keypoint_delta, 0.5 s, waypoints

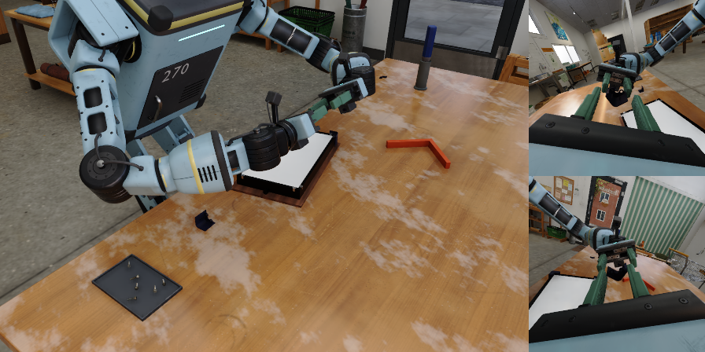R 116 461 974, 59 0 81, 69 -51 -51, 36. L 142 461 1009, -59 0 -81, -70 50 51, 56. Base. Camera 645, 0 55 84, 100 0 0

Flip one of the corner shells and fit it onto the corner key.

R498499498504499498498504502 L510500514497502502503498497
